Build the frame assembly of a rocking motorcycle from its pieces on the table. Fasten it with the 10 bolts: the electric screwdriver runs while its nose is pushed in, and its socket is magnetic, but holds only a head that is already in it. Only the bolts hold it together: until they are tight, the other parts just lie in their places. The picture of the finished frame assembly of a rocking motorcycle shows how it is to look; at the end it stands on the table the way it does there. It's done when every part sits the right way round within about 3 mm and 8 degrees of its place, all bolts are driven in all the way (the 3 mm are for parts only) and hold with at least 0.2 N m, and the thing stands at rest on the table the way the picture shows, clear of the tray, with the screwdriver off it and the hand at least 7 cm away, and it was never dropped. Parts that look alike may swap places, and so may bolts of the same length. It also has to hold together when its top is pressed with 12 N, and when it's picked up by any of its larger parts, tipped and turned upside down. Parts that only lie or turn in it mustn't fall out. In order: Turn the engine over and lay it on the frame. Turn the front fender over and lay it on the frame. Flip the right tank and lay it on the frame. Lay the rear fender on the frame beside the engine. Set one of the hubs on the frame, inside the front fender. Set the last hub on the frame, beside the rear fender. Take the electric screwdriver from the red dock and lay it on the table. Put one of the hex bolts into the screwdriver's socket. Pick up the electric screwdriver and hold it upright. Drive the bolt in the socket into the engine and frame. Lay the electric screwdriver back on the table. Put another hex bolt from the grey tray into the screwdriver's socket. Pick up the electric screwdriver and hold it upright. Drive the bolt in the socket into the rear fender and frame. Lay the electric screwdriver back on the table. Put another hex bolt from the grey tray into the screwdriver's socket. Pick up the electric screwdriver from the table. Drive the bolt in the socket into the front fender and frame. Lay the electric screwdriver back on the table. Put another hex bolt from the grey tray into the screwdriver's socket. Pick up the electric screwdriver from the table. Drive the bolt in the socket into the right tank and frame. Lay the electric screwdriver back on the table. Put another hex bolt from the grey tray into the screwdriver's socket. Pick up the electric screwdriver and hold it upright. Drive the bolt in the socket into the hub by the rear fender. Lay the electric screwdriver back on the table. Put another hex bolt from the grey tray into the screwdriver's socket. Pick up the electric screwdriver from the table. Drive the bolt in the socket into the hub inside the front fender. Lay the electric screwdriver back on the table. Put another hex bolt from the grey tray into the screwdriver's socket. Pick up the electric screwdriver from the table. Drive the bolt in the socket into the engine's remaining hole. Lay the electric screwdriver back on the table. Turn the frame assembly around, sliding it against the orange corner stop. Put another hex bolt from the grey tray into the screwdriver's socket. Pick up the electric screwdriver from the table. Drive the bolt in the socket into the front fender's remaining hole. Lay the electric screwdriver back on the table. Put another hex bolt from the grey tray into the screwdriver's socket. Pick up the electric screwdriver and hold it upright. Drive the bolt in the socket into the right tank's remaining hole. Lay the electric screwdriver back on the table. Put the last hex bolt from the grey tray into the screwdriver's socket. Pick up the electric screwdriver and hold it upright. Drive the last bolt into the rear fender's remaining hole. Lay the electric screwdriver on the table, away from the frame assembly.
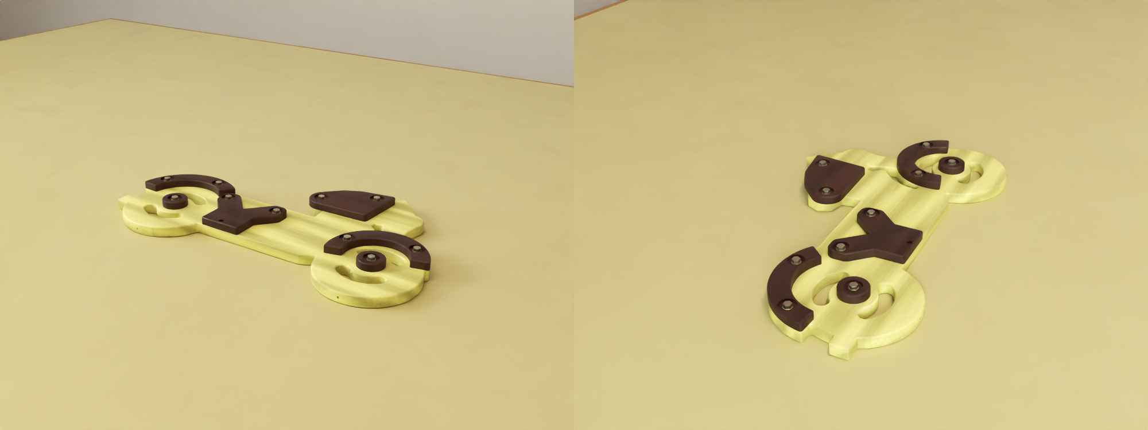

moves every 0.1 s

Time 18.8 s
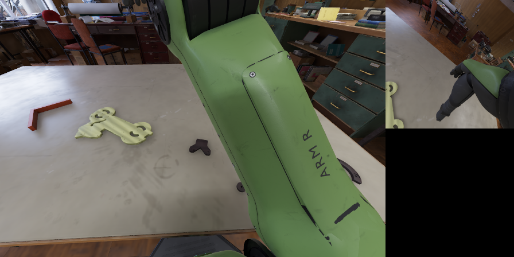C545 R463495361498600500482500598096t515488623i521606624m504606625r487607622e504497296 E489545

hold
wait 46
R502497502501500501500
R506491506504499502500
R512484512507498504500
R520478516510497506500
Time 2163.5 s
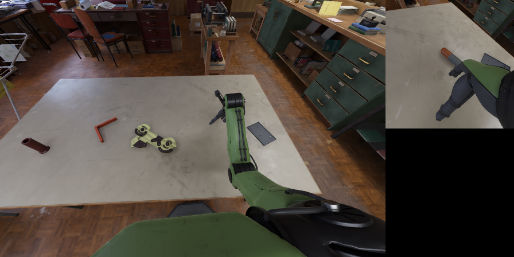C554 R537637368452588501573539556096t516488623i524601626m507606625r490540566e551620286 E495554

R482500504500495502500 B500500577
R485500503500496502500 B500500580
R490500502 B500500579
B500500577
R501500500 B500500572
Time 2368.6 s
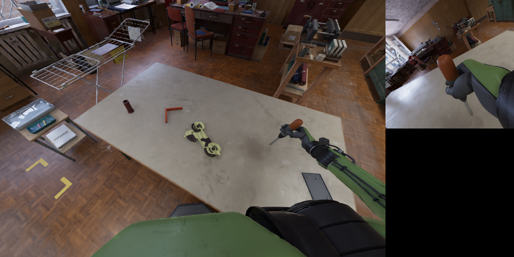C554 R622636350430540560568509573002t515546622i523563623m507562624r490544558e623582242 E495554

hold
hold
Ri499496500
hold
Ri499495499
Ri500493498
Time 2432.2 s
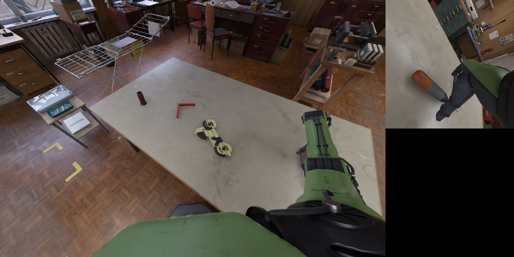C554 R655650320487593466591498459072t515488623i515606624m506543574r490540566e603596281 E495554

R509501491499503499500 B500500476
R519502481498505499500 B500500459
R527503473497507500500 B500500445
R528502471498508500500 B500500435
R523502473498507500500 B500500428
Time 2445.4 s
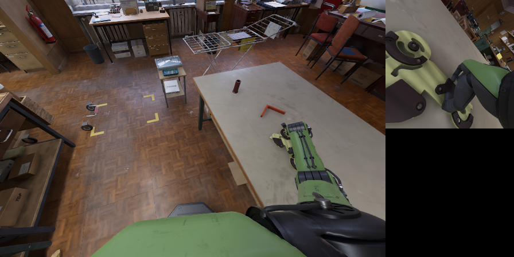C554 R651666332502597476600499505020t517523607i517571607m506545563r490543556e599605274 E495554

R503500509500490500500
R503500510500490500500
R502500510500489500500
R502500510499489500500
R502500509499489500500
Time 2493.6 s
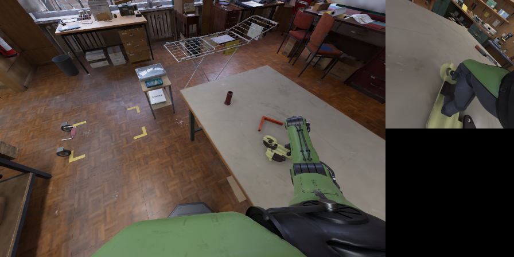C554 R647664333501600500582499442030t516516607i516578608m506543574r490540566e597604280 E495554

R502511502502499501500
R500508500
hold
hold
Rt501503499i500497500
Rt500506499i500495499m500500499r500500499
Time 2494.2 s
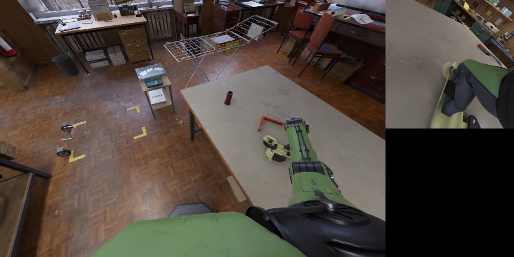C554 R648667333501600501582500443028t516518607i516577607m506543574r490540566e596604281 E495554

Rt501512497i501489497m500500497r500500497
Rt501516496i502485495
Rt501511497i501490497m500500497r500500497
Rt502513496i502489496m500500497r500500497
Rt501513496m500500497
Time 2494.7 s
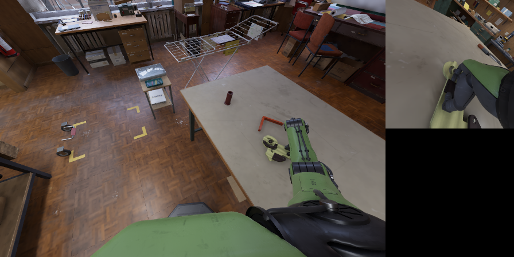C554 R647667333501600501582500443019t517523606i517572606m506543570r490541561e596604281 E495554

Rt501516495i502486495m500500497r500500497
Rm500500497
Rm500500497r500501497
Rt502516494m500500497
Rm500500497r500501498
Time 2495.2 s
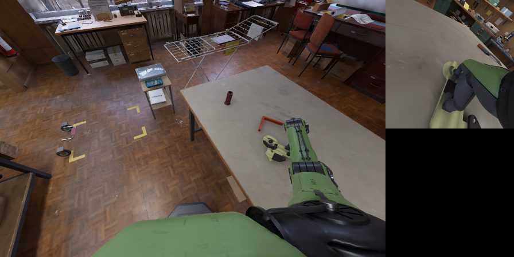C554 R647667333501600501582500443019t516524607i517572607m506544565r490541557e596604281 E495554

Rm500501498r500501498
hold
R500501500m500501499r500501499
R500500502500498500500
R499500503501496500500
R498500505501494499500
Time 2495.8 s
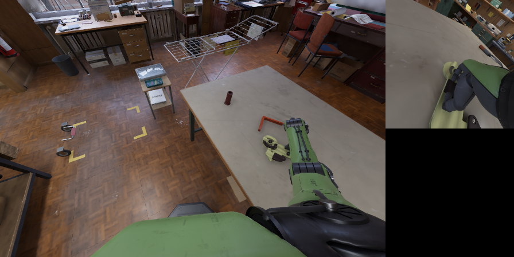C554 R647667334501600501584500446020t517524607i517572607m506545563r490543556e596604281 E495554

R498500506501493499500
R497500508502492499500t501515494
R497500509502491499500t500515494
R497500509501490499500i503485494
R497500508501489500500
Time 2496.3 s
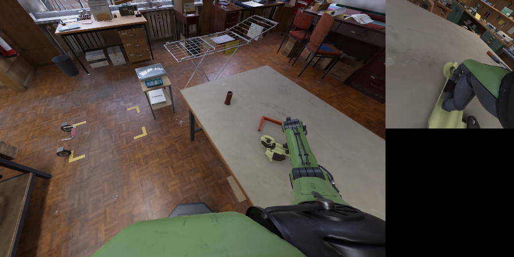C554 R646667338502600504592500460019t518524607i517572607m506545563r490543556e596606277 E495554

R497500509501489500500
R496500509500489500500
R496500509500489500500
R496500509500489500500
R496500509499489500500
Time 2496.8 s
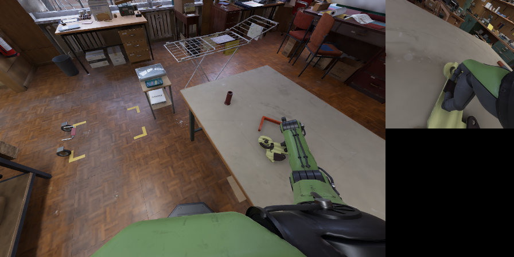C554 R644667342501600505598500479019t518524607i517572607m506545563r490543556e596607275 E495554

R495500508499489500500
R495500508499490500500t499515494
R495500508498490500500
R495500509498489500500
R495500509498489500500
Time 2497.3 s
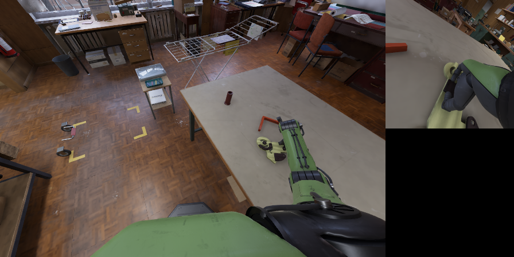C554 R642667346500600502600500497019t518524607i517572607m506545563r490543556e596608275 E495554

R495500508498489500500
R495500507497490500500
R495500507497490500500
R495500507498489500500
R495500507498489499500
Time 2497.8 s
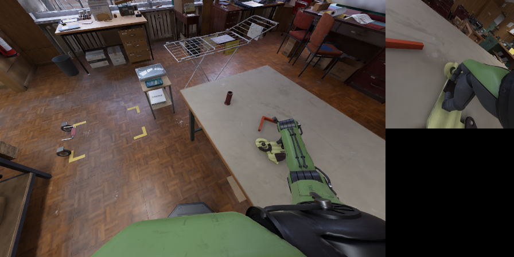C554 R640666349501600498599499516019t518524607i517572607m506545563r490543556e595608275 E495554

R496500507497489499500
R495501507497490500500
R494501507497490500500
R494501507497489499500
R494501507497489499500
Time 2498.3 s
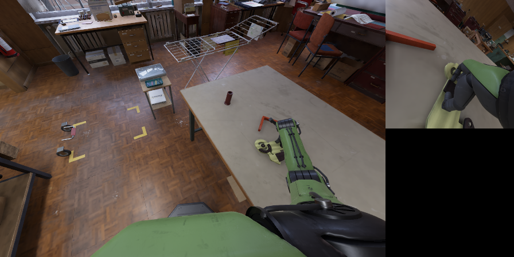C554 R638666352503600493595499532019t517524607i517571607m506545563r490543556e594609276 E495554

R494501506497490499500
R493501506497490499500t499515493
R493502506497489499500
R494502506497489499500
R494502506497489499500
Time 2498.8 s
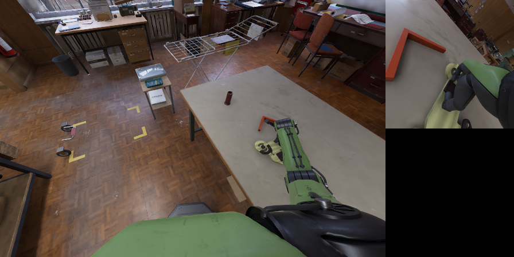C554 R635666355508599489587499550019t517524607i517572607m506545563r490543556e593609276 E495554

R494502506497490498500
R494502505496490498500
R494502505496489498500
R493502506497489498500
R493502505497490498500
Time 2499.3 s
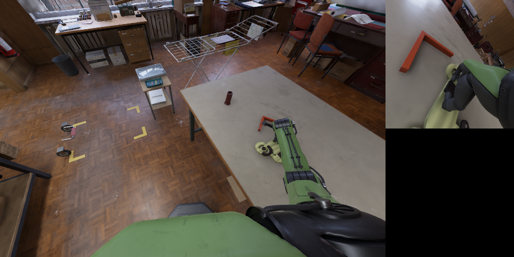C554 R633666357514598486576499565019t517525607i517571607m506545563r490543556e593610275 E495554

R493502505497490498500
R494502505497489498500
R493502505497489497500
R493503504497489497500t499514494
R493503504497490497500
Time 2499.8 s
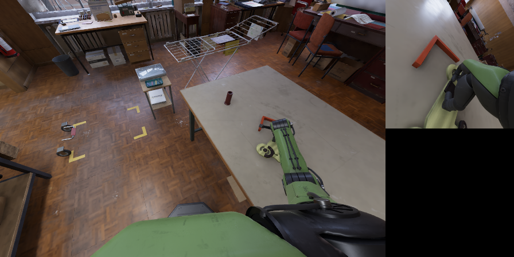C554 R630666358522596485563498578018t517525607i517571607m506545563r490543556e592611275 E495554

R493503504497490497500
R494503504497490497500t499515493i503484494
R494503503497490497500t500515494
R496501503497490497500t503508498i500494499
R496500503498491497500t503505500i500497501
